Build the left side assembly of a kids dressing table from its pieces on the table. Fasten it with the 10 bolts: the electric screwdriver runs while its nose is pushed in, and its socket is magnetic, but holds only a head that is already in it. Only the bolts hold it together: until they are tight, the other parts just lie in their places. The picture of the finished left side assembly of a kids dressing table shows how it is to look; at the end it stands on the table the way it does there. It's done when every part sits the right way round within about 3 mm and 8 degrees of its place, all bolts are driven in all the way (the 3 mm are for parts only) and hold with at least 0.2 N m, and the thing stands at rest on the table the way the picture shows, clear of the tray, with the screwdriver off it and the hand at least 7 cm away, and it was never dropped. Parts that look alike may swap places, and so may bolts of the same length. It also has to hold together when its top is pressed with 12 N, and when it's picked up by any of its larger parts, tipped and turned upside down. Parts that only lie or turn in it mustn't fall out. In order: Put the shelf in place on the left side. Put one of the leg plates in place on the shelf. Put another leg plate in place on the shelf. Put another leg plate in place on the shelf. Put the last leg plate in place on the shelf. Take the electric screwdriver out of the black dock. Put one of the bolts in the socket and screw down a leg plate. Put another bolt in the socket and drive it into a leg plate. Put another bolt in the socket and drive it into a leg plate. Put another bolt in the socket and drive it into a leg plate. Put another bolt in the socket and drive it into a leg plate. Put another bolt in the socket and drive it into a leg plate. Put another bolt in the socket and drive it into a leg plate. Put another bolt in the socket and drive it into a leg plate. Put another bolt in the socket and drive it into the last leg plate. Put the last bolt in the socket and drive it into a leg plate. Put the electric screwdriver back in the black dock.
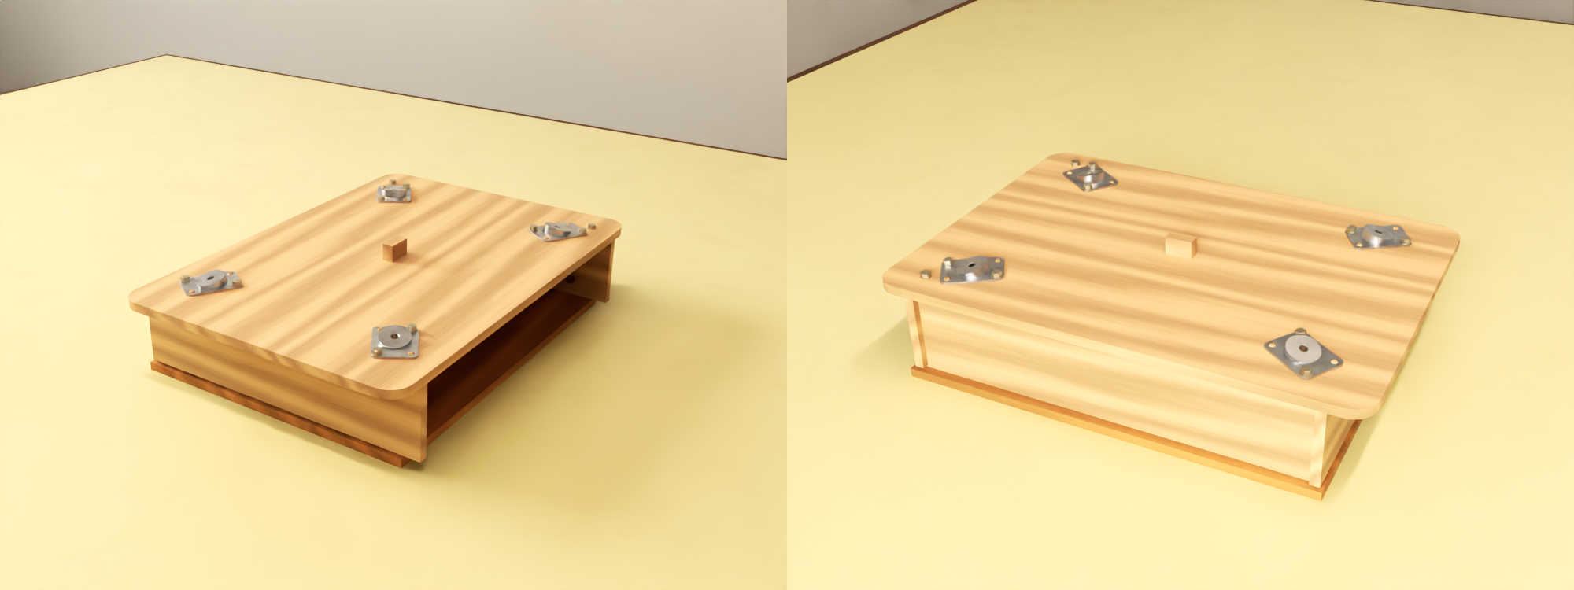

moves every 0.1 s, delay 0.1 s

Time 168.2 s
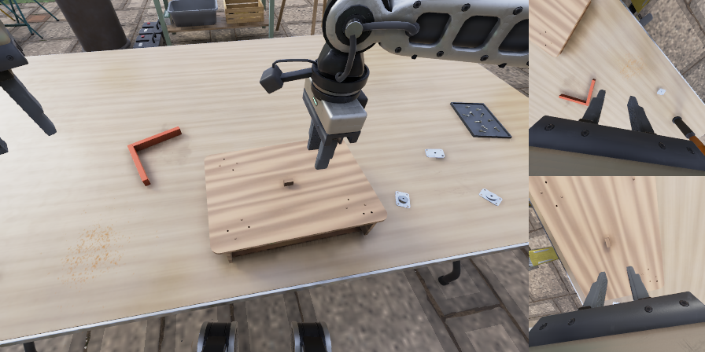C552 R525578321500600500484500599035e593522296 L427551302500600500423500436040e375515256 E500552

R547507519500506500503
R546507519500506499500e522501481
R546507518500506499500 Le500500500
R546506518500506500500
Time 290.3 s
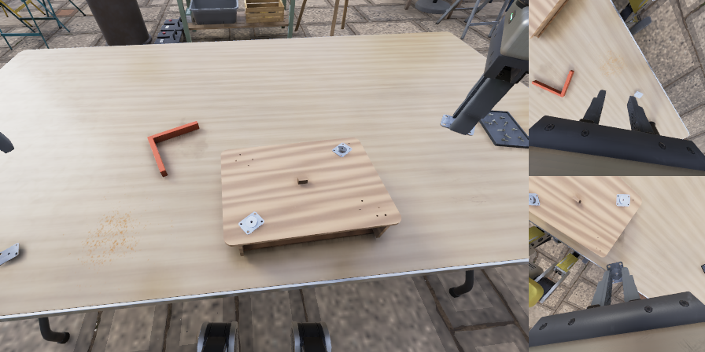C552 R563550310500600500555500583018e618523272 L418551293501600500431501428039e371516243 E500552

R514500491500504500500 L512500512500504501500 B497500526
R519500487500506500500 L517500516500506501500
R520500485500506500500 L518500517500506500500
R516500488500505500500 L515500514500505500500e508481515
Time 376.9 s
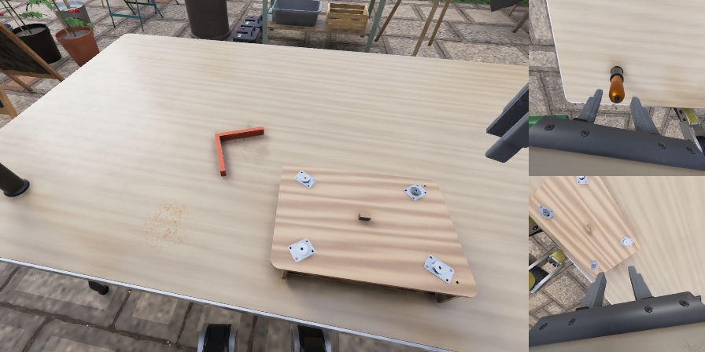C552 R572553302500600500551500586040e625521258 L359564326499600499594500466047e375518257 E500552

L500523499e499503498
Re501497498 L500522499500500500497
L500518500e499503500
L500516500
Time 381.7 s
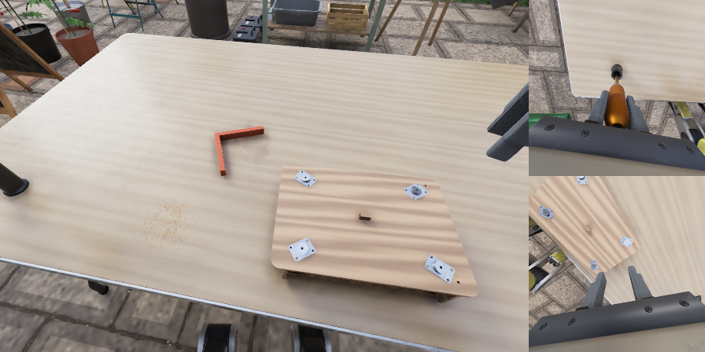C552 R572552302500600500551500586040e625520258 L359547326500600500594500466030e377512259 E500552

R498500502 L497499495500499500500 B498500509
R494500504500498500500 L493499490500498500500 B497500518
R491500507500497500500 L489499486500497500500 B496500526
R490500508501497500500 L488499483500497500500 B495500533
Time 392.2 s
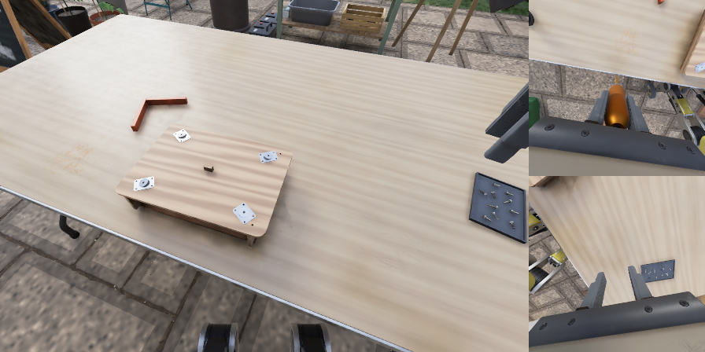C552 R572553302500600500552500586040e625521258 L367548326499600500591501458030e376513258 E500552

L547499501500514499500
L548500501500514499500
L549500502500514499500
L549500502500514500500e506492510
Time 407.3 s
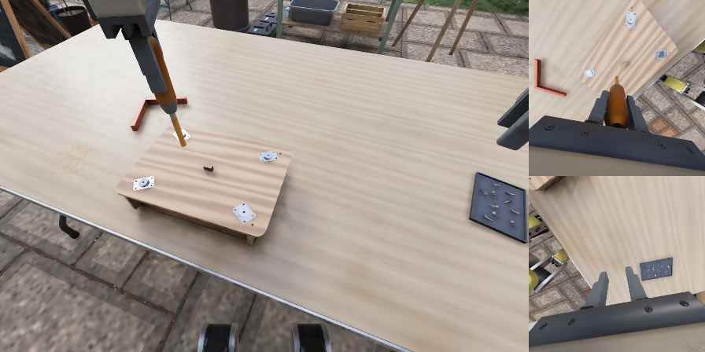C552 R574549303500600500555500583031e625520258 L461549330500600500517500401030e403501288 E500552

R539528505500524500491
R540530506500525500500
R540530506500525500497
R540529506500525499500
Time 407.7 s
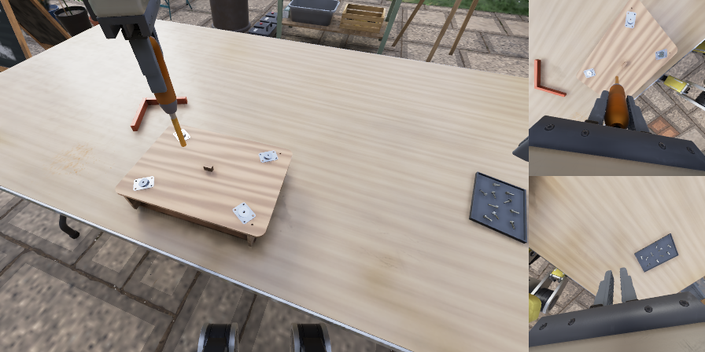C552 R591561305499600500581501559013e628525247 L461549330500600500517500401030e403501288 E500552

R540530506500525499500
R540530506501525500500
R540530506501525500500
R538528507500524499500
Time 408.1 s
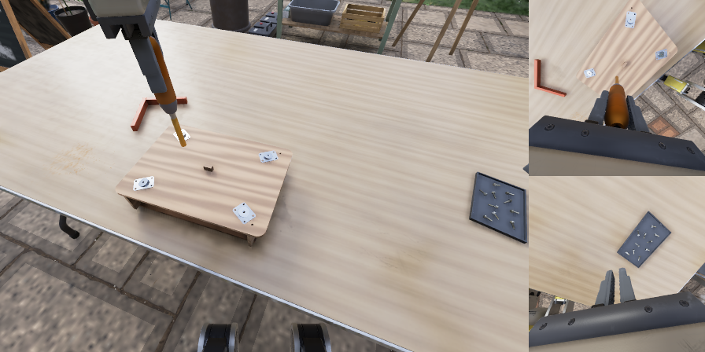C552 R608574308499600500597501524010e629528239 L461549330500600500517500401030e403501288 E500552

R535527507500522499500
R528522506501517499500
R520515504501512500500
R511507502501507500500
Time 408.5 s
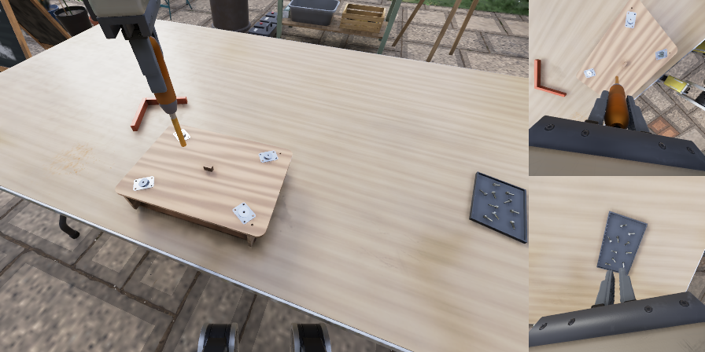C552 R625586311500600500599500489010e629529239 L461549330500600500517500401030e403501288 E500552

R504502501
hold
hold
hold
hold
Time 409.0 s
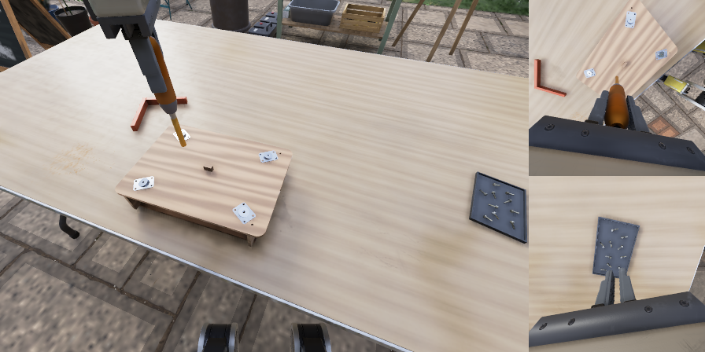C552 R627587311500600501599500485010e629529239 L461549330500600500517500401030e403501288 E500552

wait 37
R498506498500496500500
R494516494500489500500
R491525490500481500500
R489530489500476500500
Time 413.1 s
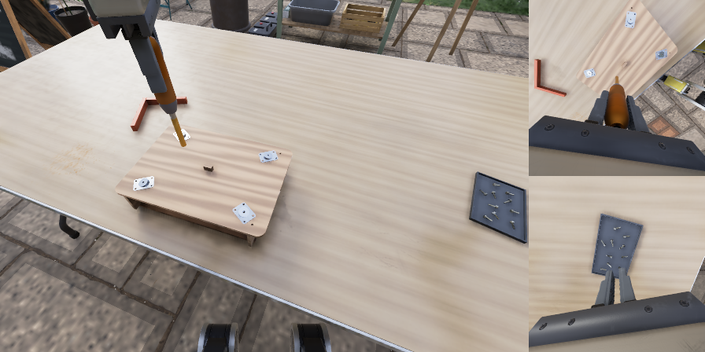C552 R625591310500600500600500493010e630529238 L461549330500600500517500401030e403501288 E500552

R489529490500477500500
R491523492500483500500
R495513495500490500500
R498505498500496500500
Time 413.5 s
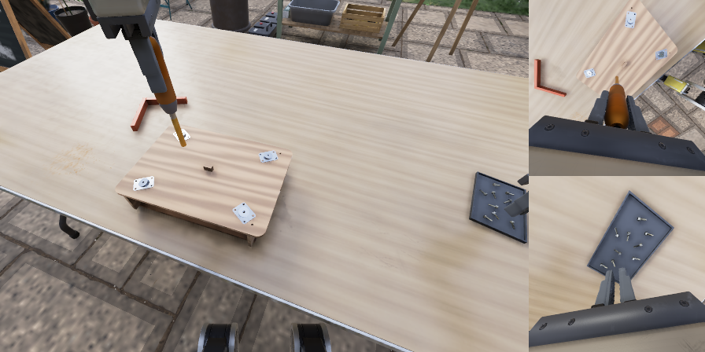C552 R621603306500600500597500525010e630530236 L461549330500600500517500401030e403501288 E500552

R499501500500499500500
hold
hold
hold
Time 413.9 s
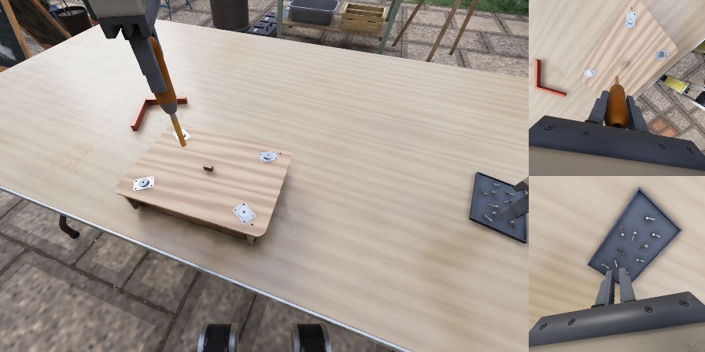C552 R620604305500600500596500528010e630530236 L461549330500600500517500401030e403501288 E500552

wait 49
R500500500500500500503
R500504501500500500503
R500510502500501500496
R500512502
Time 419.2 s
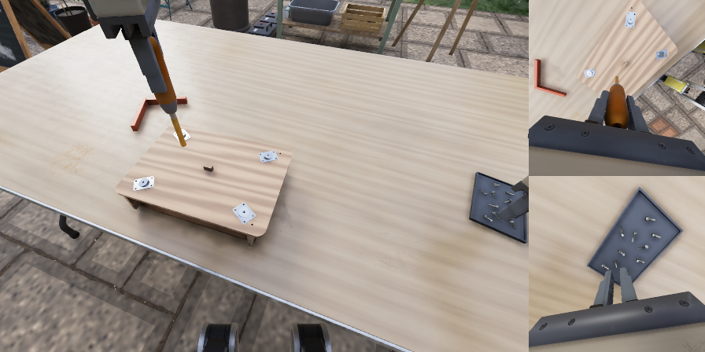C552 R620605306500600500596500528007e630530237 L461549330500600500517500401030e403501288 E500552

R500510501
R500508500
R500507499
R500505500
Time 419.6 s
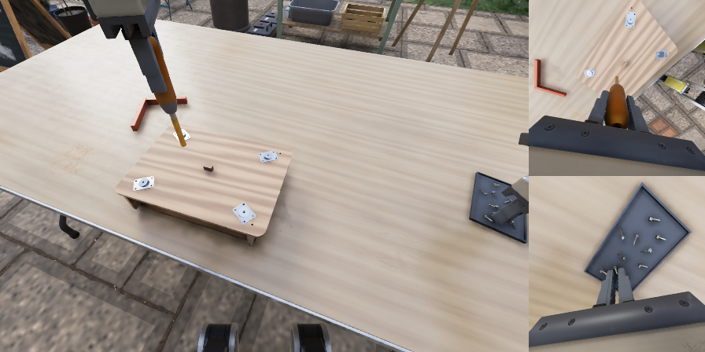C552 R620610306500600500596500527007e629531239 L461549330500600500517500401030e403501288 E500552

hold
R501502500
R501502500500500500497
hold
R501502500500500500497
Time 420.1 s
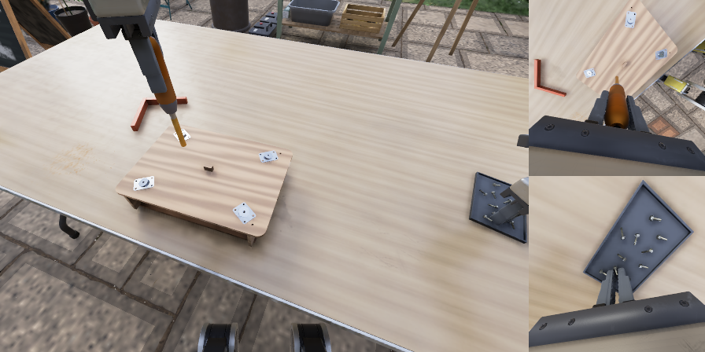C552 R620610306500600500596500527001e630531239 L461549330500600500517500401030e403501288 E500552

hold
hold
hold
hold
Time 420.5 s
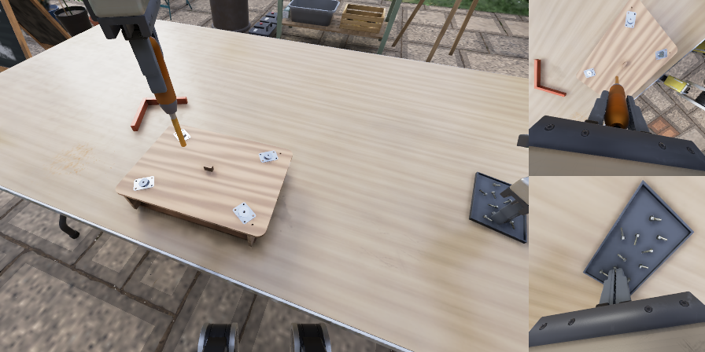C552 R620610306500600500596500527001e630531239 L461549330500600500517500401030e403501288 E500552

hold
hold
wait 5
R500496500
R500485500
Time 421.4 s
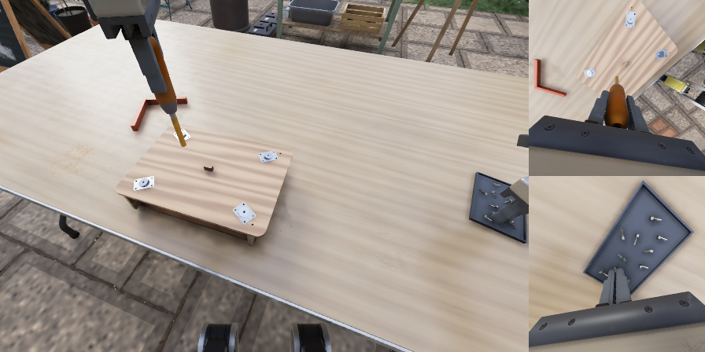C552 R620610306500600500596500527002e630531239 L461549330500600500517500401030e403501288 E500552

R492475501501498503500
R479470502503495507500
R468470503505492510500
R462470504506491512500
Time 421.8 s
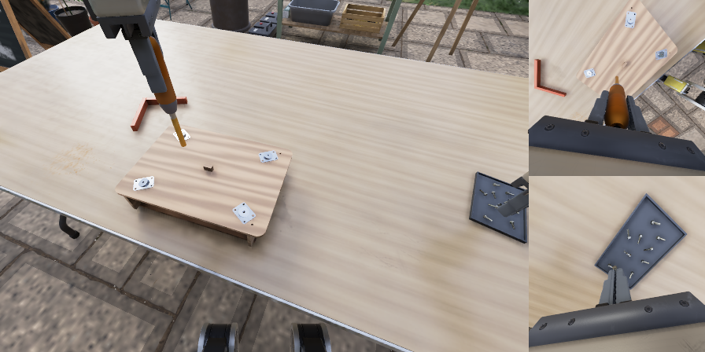C552 R616601307495600502595504531002e630529236 L461549330500600500517500401030e403501288 E500552

R458471504506490514500
R456472504506490514500
R454476504507490514500
R452481505509489515500
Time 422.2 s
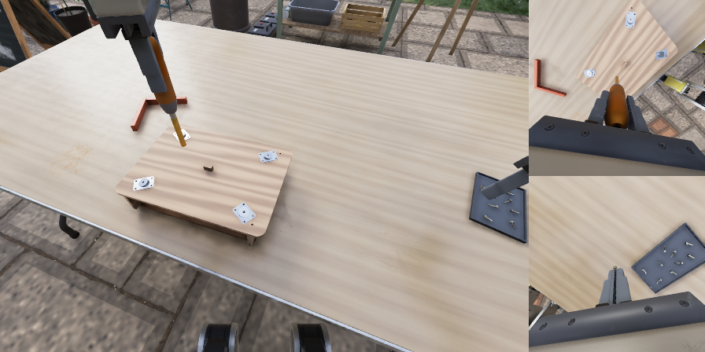C552 R598588308475596509587518545002e630528234 L461549330500600500517500401030e403501288 E500552

R450487505510489516500
R449493505511489516500
R448497505512490516500
R448498505513490516500
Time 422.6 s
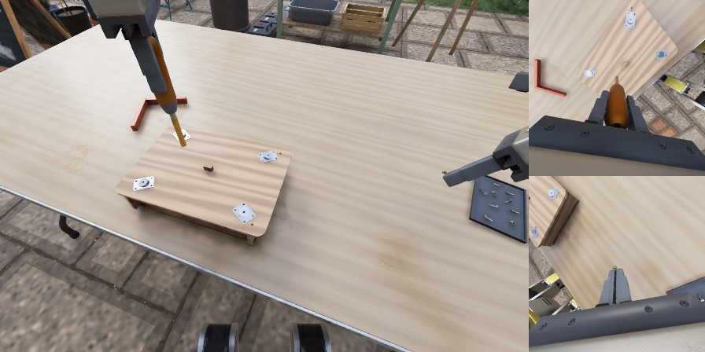C552 R576582310452586517573528563002e630528235 L461549330500600500517500401030e403501288 E500552

R448498505513490515500
R448498505514491515500
R448498505515492515500e498503519
R449498505515493515500
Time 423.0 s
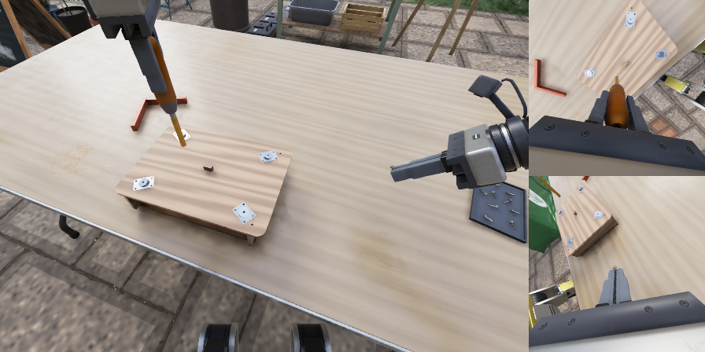C552 R553581313431568523555529578002e629530240 L461549330500600500517500401030e403501288 E500552

R450499504515493514500e495507527
R450503504516494514500
R453505504516495513500
R456509503515496512500
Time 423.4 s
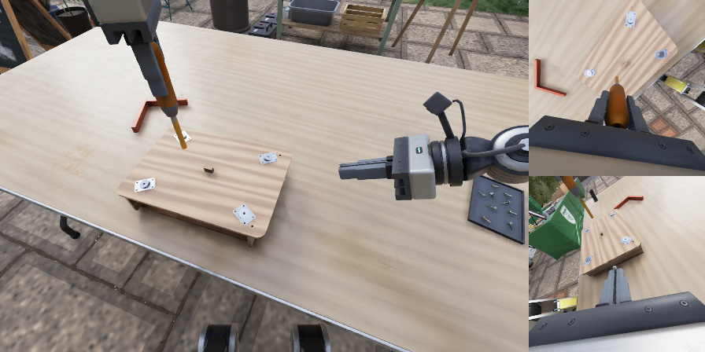C552 R531581315416545528541520589002e627535252 L461550330500600500517500401030e403502288 E500552

R458510504514497512500e484543520 L503499499
R460510503514497511500 L510498497
R462511504514498510500 L519497494
R467512504510499508500 L531498489
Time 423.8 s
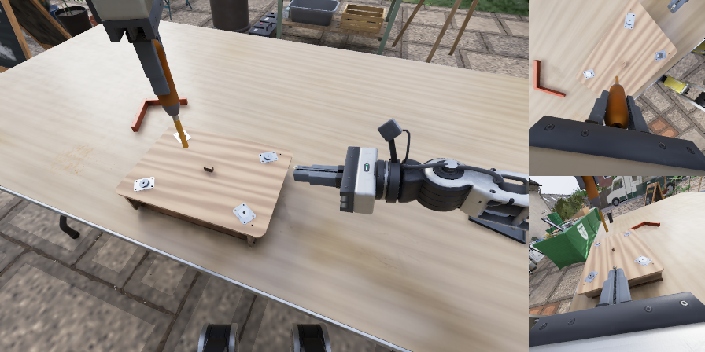C552 R512584316408523530533507594002e620552260 L463549329500600500517500401030e404501289 E500552

R473512505506499505500 L541501486
R480510505 L546502485e530491512
R486509504 L547503485
R493505502 L544502485
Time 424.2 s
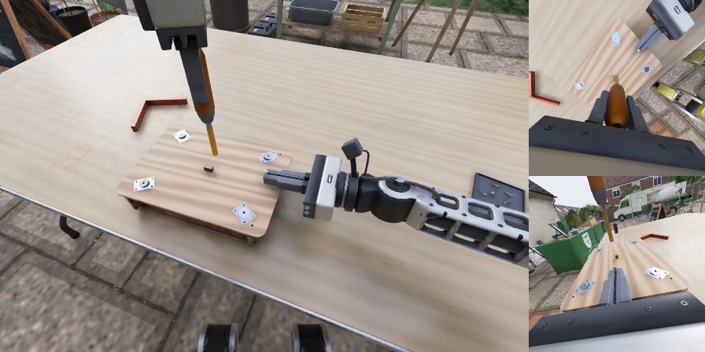C552 R499589318406512531531499595002e610569262 L479550324499600500517500401030e415498293 E500552

L539503487
L527504491
L515504495
L506502499
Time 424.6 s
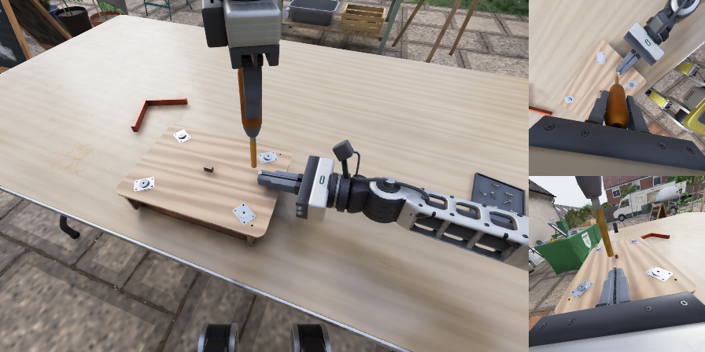C552 R497591319406512531531499595002e609570264 L496552318499600500517500401030e427497297 E500552

L502500500
hold
hold
hold
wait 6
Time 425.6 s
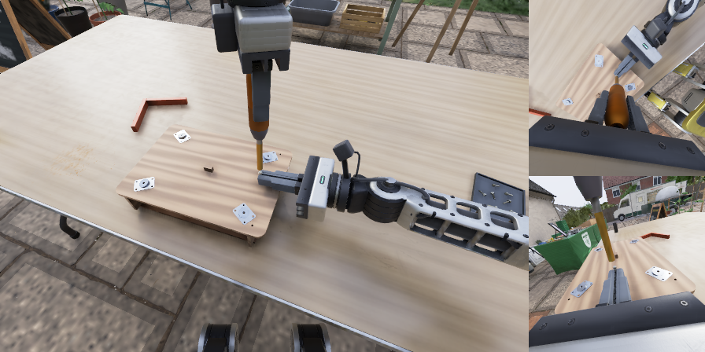C552 R498591319406513531531499595002e609570264 L498552318500600500517500401030e429497298 E500552

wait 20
L500500500
L500503500
L501507501
L501507501
L500505500
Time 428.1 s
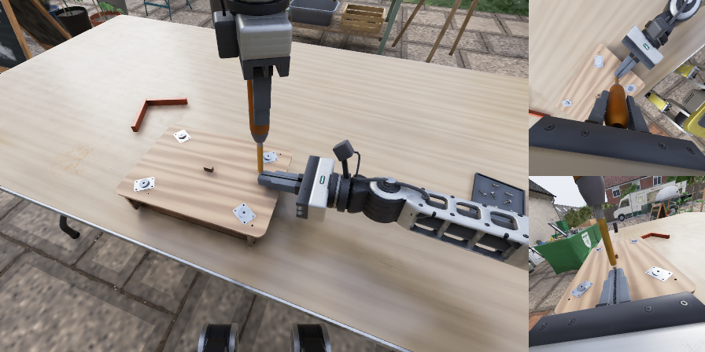C552 R498591319406513531531499595002e609569264 L498554318500600500517500401030e429498298 E500552

L500502501
L500500502
L499500501
L498500499
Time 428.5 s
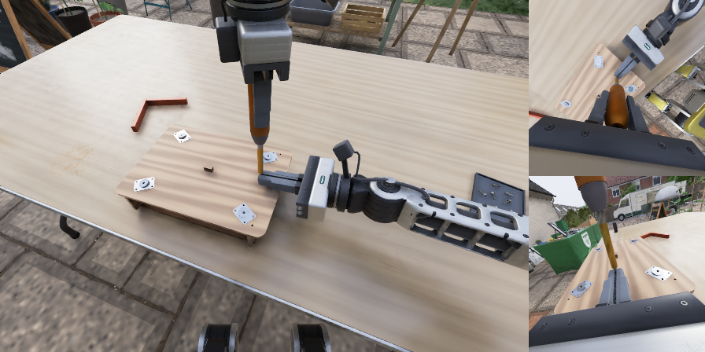C552 R498591319406513531531499595002e609569264 L498555319500600499517499401030e429499299 E500552

L499500498
R500499500 L501500497
L502500499
L503500501
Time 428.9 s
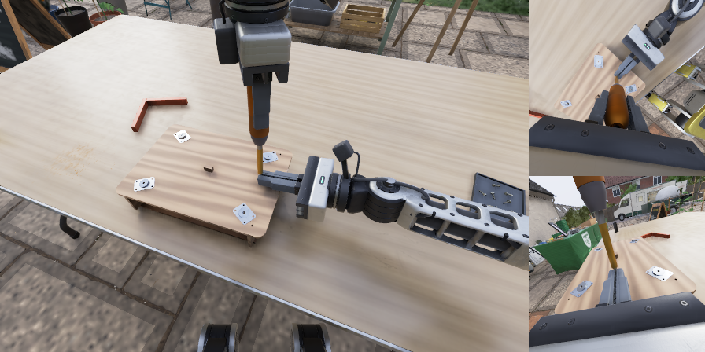C552 R497591319406513531531499595002e609569264 L498555318500600501517501401030e428499298 E500552

L501500502
L499500502
L497500500
L497500498
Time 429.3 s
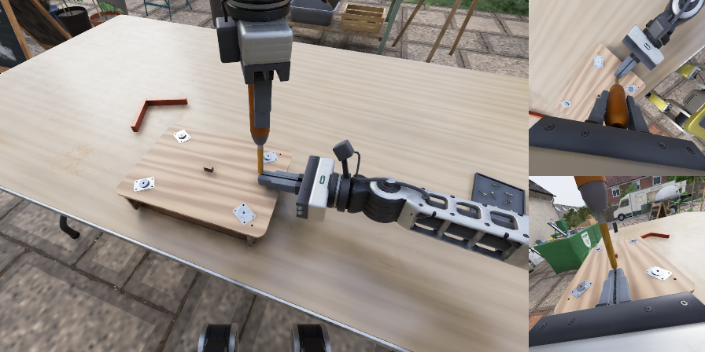C552 R498591319406513531531499595002e609569264 L498555319500600499517500401030e429499299 E500552

L500500498
L503501498
R501499500500500501500 L503501500
L501500502
